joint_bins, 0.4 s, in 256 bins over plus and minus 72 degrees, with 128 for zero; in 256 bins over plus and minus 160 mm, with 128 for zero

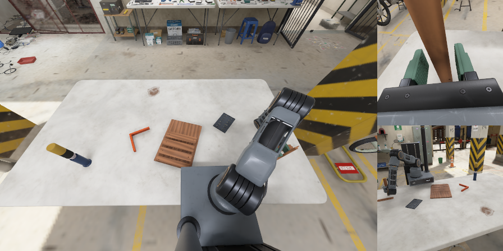R joints 38 57 99 -55 95 -20, 239 -337 102, -94 -31 -14, -31 95 0, 45. Torso joints 478. Base. Camera 10 164 733, 55 -2 -83, -3 -100 0

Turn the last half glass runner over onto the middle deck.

128 129 127 128 129 128 57 128 128 128 128
